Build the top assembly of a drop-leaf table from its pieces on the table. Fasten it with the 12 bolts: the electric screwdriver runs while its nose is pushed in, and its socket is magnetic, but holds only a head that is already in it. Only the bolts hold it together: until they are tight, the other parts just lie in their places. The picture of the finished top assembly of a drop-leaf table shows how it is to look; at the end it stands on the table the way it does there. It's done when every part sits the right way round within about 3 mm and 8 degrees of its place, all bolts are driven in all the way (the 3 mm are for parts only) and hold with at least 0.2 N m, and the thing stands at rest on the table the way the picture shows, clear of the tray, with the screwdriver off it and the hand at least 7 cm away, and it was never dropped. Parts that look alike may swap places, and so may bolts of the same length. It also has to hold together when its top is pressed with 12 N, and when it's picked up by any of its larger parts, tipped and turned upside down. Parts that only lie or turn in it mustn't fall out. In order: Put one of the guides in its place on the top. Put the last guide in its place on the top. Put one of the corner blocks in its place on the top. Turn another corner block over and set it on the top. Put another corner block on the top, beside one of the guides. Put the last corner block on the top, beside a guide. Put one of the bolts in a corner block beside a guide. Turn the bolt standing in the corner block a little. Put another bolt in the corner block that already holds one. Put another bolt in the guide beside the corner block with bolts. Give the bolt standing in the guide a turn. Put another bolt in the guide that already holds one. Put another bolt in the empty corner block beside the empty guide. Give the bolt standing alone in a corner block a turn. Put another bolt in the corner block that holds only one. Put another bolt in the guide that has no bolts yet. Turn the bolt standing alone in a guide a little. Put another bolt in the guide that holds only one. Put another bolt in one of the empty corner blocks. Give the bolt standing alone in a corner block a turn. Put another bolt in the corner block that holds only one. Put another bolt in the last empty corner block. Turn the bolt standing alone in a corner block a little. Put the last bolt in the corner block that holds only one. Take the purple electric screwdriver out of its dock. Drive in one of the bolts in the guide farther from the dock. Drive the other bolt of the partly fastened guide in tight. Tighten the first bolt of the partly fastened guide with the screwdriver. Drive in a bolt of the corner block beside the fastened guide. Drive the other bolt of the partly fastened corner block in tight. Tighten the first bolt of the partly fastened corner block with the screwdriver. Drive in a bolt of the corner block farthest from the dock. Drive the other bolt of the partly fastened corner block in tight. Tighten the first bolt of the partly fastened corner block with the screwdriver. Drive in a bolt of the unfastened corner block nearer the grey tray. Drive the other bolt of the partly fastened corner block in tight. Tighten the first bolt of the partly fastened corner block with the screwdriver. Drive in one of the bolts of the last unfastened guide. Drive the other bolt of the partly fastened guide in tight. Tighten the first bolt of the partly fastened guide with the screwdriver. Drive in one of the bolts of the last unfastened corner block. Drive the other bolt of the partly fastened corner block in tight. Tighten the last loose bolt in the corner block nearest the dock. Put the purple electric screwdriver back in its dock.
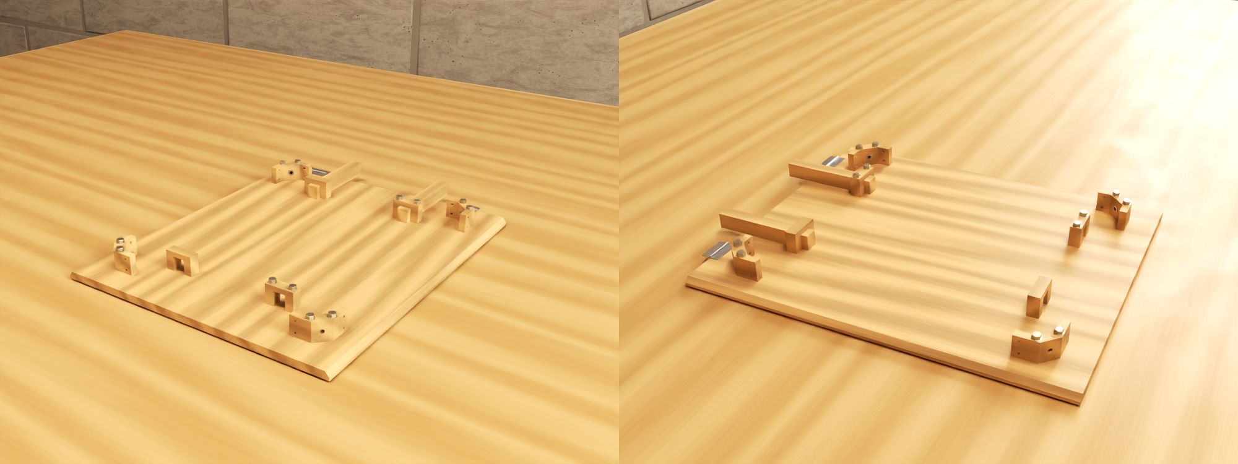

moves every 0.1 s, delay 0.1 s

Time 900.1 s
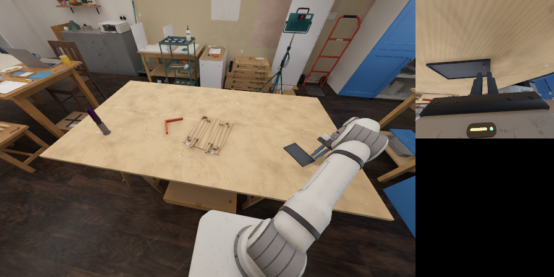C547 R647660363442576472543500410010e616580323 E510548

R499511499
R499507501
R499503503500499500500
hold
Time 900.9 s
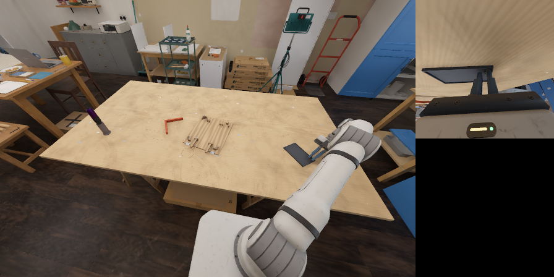C547 R647664364443576469547500412010e615583324 E510548

R500504500
R500503500
hold
hold
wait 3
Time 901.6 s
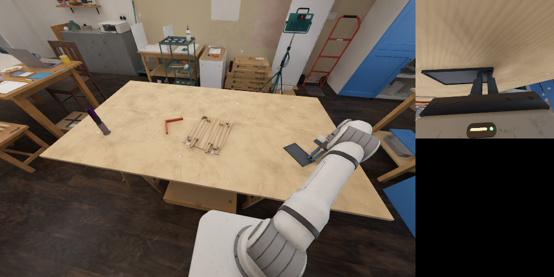C547 R647665364443576469547500412010e616584325 E510548

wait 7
R500501500500500500490
hold
hold
hold
hold
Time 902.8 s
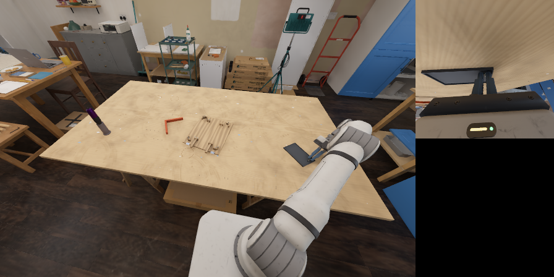C547 R647665364443576469548500412006e616584325 E510548

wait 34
R499496500
R498486501500500499500
R492481503497499495500
R484485507493497490500
R474492511489495484500
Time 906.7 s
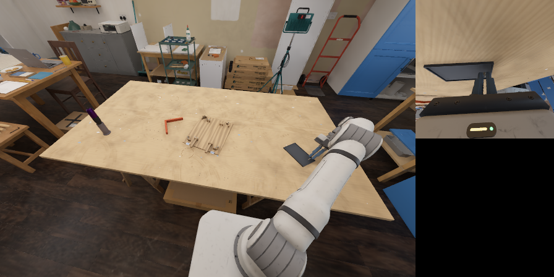C547 R646660365445577468548498412006e613580325 E510548

R468496515487493478500
R463496517489491474500
R461497519492489472500
R461496520495487472500
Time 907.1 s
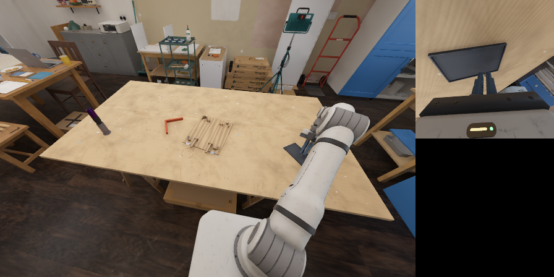C547 R635658369467582453550474418006e599568332 E510548

R460495522498486472500
R460494524502485473500
R458494526505484474500
R457495528509483476500
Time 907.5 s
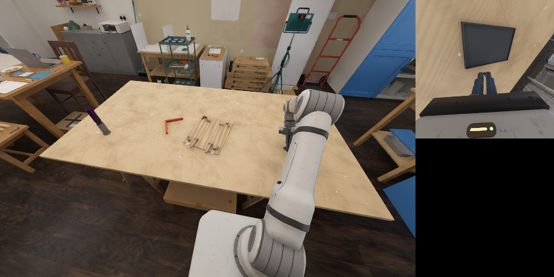C547 R617656379515584447548447430006e577557337 E510548

R456495530512481478500
R455495530515481482500
R453494531516480485500
R452495532518480488500
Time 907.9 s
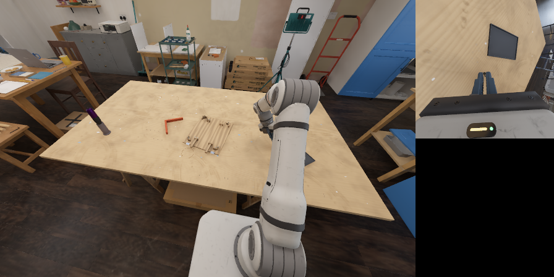C547 R602654389548580465547442434006e556549337 E510548

R451496532519480492500
R450496531520481496500
R449496531520482499500
R447495531519482502500
